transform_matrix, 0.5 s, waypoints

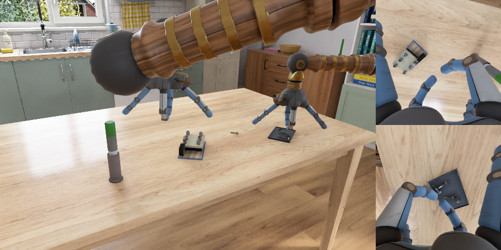R 498 -374 57, -1 0 -100, 57 -82 0, 13, tips 0 -16 163, 146 0 158, 0 16 163, -146 0 158. L 701 150 188, 0 0 -100, -64 77 0, 22, tips 0 21 163, 146 0 157, 0 -21 163, -146 0 158. Base. Camera 19 726 524, 66 -65 -38, -70 -71 0
right matrix: 0.824 0.567 -0.005 0.498 0.567 -0.824 0.001 -0.374 -0.003 -0.004 -1.000 0.057; gripper: 0.013; thumb: 0.000 -0.016 0.163; index: 0.146 0.000 0.158; middle: 0.000 0.016 0.163; ring: -0.146 0.000 0.158
left matrix: -0.766 -0.643 -0.002 0.701 -0.643 0.766 0.002 0.150 0.000 0.003 -1.000 0.188; gripper: 0.022; thumb: 0.000 0.021 0.163; index: 0.146 0.000 0.157; middle: 0.000 -0.021 0.163; ring: -0.146 0.000 0.158
base: 0.000 0.000 0.000

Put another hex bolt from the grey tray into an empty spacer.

right matrix: 0.823 0.568 -0.006 0.501 0.568 -0.823 0.000 -0.373 -0.005 -0.004 -1.000 0.044; middle: 0.000 0.015 0.163; ring: -0.145 0.000 0.158
left matrix: -0.766 -0.643 -0.002 0.700 -0.643 0.766 0.002 0.151 0.000 0.003 -1.000 0.189; middle: 0.000 -0.020 0.163
